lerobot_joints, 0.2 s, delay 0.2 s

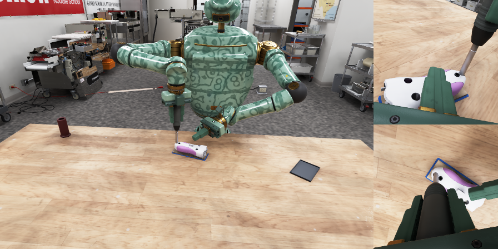R joints 109 43 -99 111 125 -102 69, 475 -181 915, 0 -1 -100, -50 87 0, 32. L joints 83 18 -119 108 -17 -58 -54, 478 -99 833, 62 -75 -24, -77 -64 0, 0. Torso joints 249. Base. Camera 1326 -76 1326, -89 -6 -45, -8 100 1
{"right_j1.pos": 108.6, "right_j2.pos": 43.1, "right_j3.pos": -99.2, "right_j4.pos": 111.3, "right_j5.pos": 124.6, "right_j6.pos": -101.5, "right_j7.pos": 69.2, "right_grip.pos": 29, "left_j1.pos": 83.2, "left_j2.pos": 17.7, "left_j3.pos": -118.8, "left_j4.pos": 108.3, "left_j5.pos": -17.2, "left_j6.pos": -58.1, "left_j7.pos": -53.7, "left_grip.pos": 0, "t1.pos": 248.8, "forward.pos": 0.0, "left.pos": 0.0, "turn_left.pos": 0.0}

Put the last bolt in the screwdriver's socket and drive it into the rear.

{"right_j1.pos": 107.7, "right_j2.pos": 43.2, "right_j3.pos": -99.2, "right_j4.pos": 111.1, "right_j5.pos": 123.8, "right_j6.pos": -100.9, "right_j7.pos": 68.6, "right_grip.pos": 20, "left_j1.pos": 82.8, "left_j2.pos": 16.2, "left_j3.pos": -118.4, "left_j4.pos": 105.5, "left_j5.pos": -17.7, "left_j6.pos": -56.7, "left_j7.pos": -53.3, "left_grip.pos": 0, "t1.pos": 248.5, "forward.pos": 0.1, "left.pos": 0.2, "turn_left.pos": 0.0}
